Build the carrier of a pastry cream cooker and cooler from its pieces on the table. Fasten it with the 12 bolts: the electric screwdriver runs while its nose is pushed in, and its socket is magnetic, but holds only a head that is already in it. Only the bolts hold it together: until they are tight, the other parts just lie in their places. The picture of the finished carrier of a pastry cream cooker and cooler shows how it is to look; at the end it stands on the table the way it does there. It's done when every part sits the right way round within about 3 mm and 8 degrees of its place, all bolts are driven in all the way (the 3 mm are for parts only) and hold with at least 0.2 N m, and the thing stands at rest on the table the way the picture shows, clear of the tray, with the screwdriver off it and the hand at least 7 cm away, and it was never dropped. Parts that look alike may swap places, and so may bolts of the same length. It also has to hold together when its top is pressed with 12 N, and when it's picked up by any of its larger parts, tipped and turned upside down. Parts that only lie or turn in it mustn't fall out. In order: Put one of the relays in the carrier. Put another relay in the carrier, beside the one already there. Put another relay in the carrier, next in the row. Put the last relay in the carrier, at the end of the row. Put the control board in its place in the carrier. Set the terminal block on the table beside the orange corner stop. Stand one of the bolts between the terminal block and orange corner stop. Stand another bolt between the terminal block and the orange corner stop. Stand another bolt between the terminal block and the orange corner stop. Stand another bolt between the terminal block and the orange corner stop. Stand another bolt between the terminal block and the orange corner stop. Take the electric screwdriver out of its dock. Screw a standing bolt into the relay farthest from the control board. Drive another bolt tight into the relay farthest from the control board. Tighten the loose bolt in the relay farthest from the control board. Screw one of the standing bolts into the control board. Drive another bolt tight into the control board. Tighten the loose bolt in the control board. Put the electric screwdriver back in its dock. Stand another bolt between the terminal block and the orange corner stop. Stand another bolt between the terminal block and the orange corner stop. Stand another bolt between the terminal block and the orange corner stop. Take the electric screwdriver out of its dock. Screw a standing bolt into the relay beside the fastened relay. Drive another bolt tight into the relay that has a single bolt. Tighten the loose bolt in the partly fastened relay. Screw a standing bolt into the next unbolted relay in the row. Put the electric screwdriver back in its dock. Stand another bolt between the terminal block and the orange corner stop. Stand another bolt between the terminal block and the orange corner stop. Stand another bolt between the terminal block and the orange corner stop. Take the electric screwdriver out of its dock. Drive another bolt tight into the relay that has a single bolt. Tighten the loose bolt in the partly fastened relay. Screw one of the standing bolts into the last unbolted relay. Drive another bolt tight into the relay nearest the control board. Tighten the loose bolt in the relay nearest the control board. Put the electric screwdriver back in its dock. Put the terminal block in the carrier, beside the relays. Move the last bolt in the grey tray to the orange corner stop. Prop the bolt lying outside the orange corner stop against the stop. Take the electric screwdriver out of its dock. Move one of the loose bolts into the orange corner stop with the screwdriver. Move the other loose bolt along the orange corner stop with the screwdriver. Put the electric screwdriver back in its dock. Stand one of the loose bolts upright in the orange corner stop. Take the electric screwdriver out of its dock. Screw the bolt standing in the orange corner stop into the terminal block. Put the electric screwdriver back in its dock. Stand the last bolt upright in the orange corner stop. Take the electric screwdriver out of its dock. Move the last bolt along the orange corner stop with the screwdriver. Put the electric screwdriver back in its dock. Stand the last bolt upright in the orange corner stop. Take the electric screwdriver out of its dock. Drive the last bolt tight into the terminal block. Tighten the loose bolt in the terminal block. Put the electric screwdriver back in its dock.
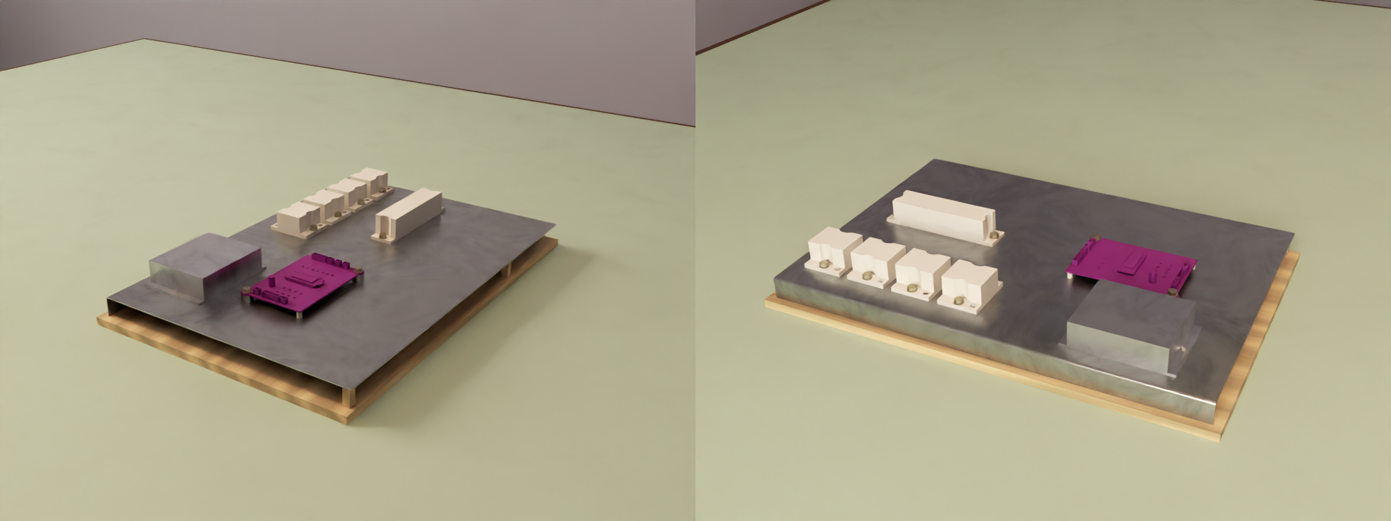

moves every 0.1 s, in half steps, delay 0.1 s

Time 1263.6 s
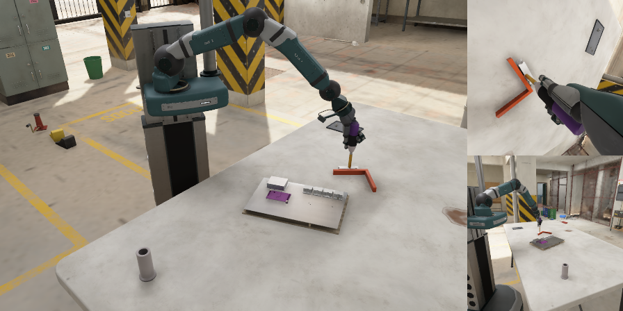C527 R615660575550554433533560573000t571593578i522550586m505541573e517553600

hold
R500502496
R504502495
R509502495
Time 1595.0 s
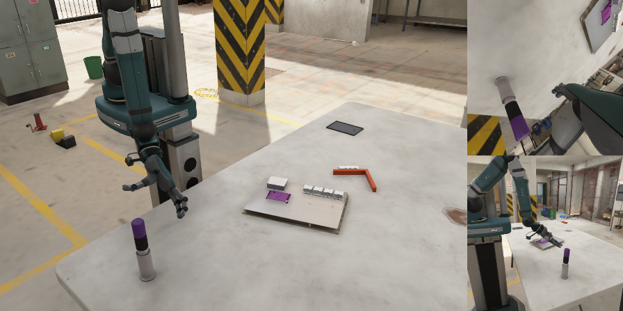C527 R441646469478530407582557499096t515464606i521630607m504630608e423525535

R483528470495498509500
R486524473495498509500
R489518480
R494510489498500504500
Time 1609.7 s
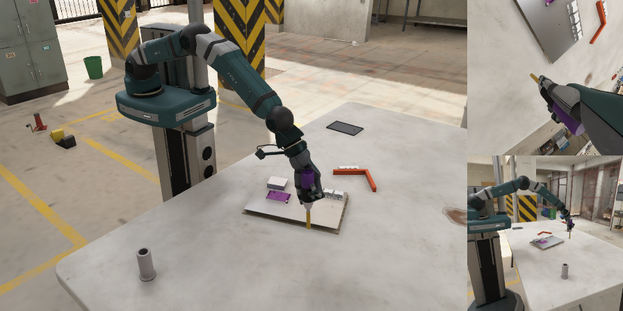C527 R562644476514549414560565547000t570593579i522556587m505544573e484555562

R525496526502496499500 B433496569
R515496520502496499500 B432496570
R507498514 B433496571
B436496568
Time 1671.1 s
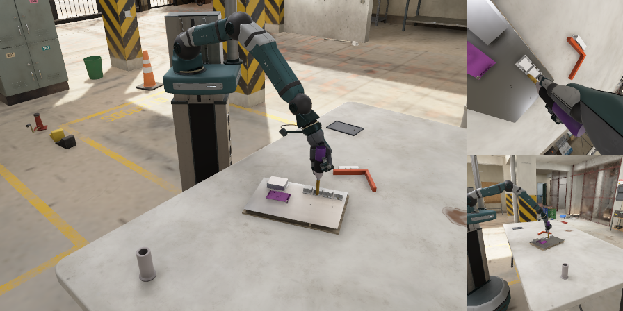C527 R569659526502551414565564540000t572592578i522552585m505542572e505558609

R498500500
R500492502498498500500
R498486502
R498478500m500501493
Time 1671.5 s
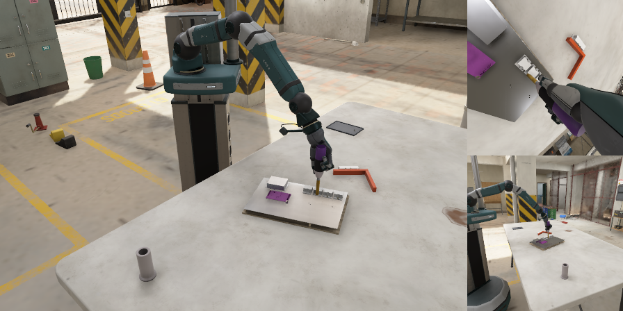C527 R569659526503551414565565540000t572592578i522552586m505542573e504556610

R498470500
R498472502
R500480500
R502484500
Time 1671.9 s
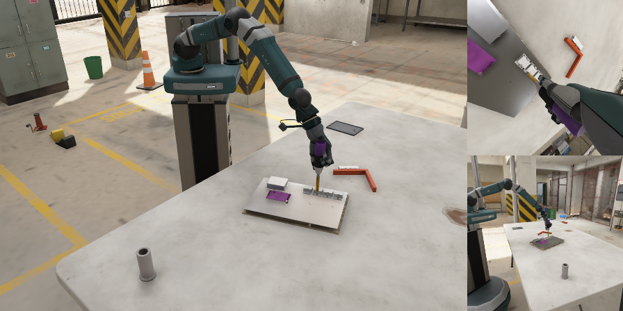C527 R569654526503550413565565540000t572592578i522552586m505542573e503553611

R502488500
hold
R500498502
hold
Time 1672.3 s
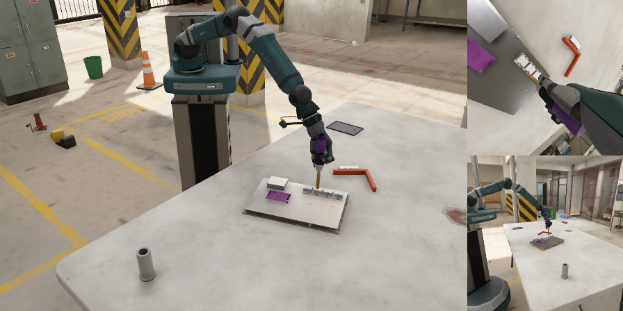C527 R569652526503550414565565540000t572592578i522552586m505542573e503552611

hold
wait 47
R504498512502500500500
R513500532502498498500
R519506544502496498500
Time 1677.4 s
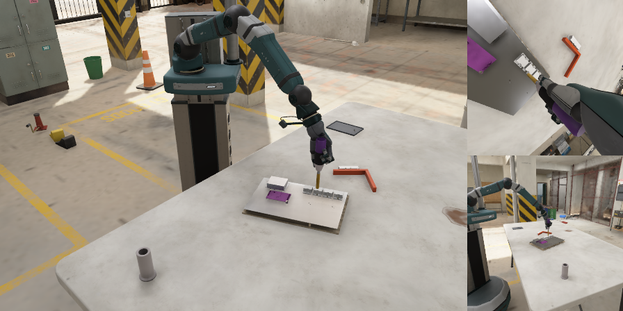C527 R569652526503550414565565540000t572592578i522552586m505542573e503552611

R515514536
R509516522502498500500
R504510510
hold
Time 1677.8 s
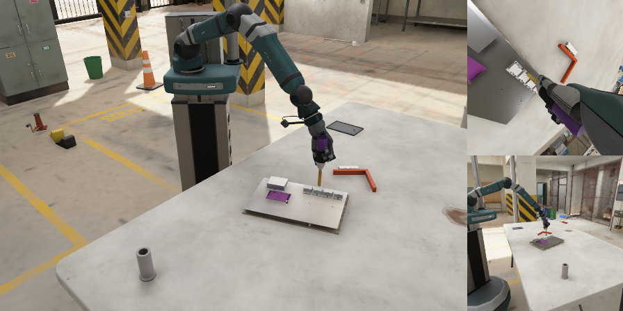C527 R572655533505551414565564542000t572592578i522552586m505542573e505551613

R502498504
hold
hold
hold
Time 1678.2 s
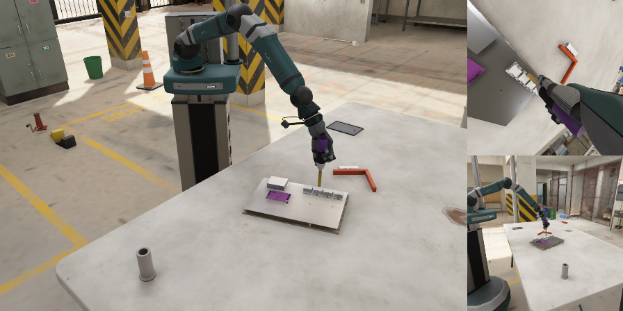C527 R572655534505551414565564542000t572592578i522552586m505542573e505551613

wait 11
R500502502
R500504500
R500506500
R500508500
hold
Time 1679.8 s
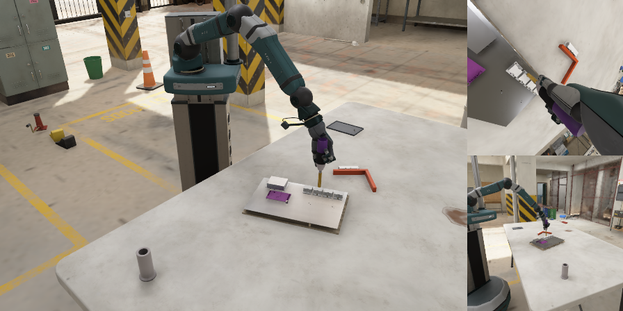C527 R572656533505551414565564542000t572592578i522552586m505542573e506553613

R500502502
hold
hold
R500500502
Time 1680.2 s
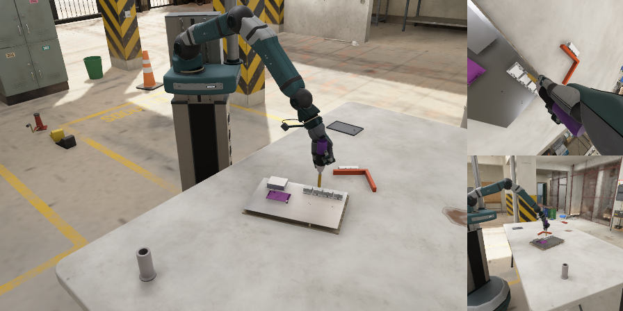C527 R572657533505551414565564542000t572592578i522552586m505542573e506553613

hold
R500502500
R500502500
R500504500
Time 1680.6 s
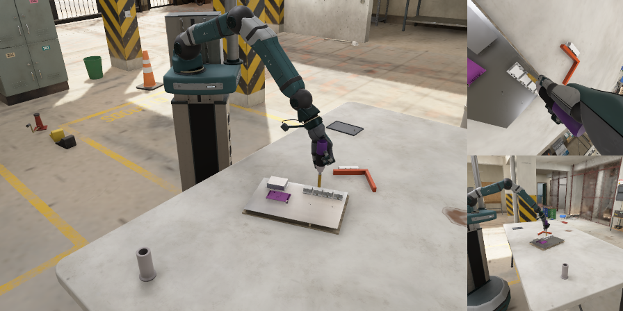C527 R572658533505551414565564542000t572592578i522552585m505542573e506553613

R500506498
R498508498
R498510500
hold
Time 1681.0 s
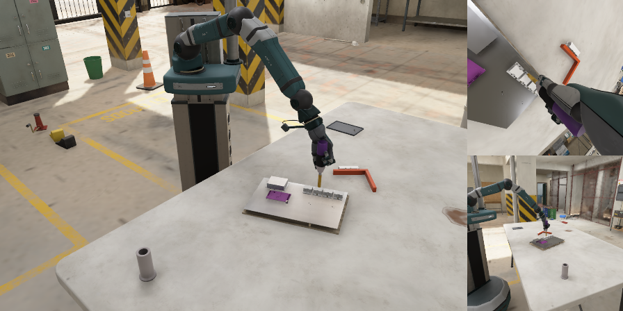C527 R572658533505551414565564542000t571592578i522552585m505542572e506554612

hold
Ri500498495
hold
hold
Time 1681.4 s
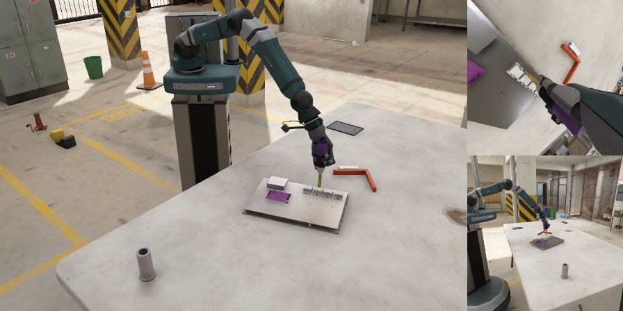C527 R572659533505551414565564542000t571592578i522551585m505542572e506554612

hold
hold
hold
hold
